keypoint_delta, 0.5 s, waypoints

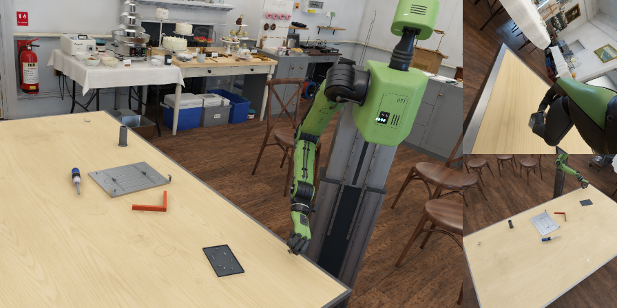R 335 846 1153, -36 90 -23, 27 -14 -95, 0, tips 19 39 106, 20 50 107, 7 45 63, -10 43 56. Base. Camera 1657, 6 40 91, 99 -15 0

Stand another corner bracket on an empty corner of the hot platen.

R308459452506506547494510545t502509495i501492495m500500500r500499501 B500500500
